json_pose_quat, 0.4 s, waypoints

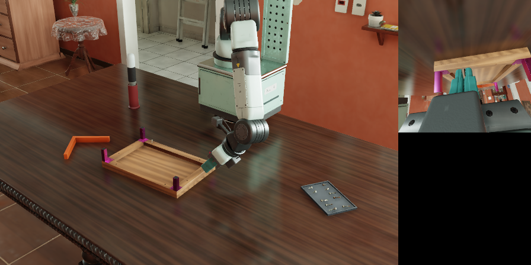R 394 172 52, 4 -66 -75, 100 9 -3, 6. Camera 1365 983 815, -67 -58 -46, -65 76 0
{"arm": {"position": [0.394, 0.172, 0.052], "rotation": [0.253, 0.628, 0.692, -0.249], "gripper": 0.006}}

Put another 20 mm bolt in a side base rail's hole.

{"arm": {"position": [0.394, 0.165, 0.050], "rotation": [0.252, 0.629, 0.693, -0.246], "gripper": 0.004}}
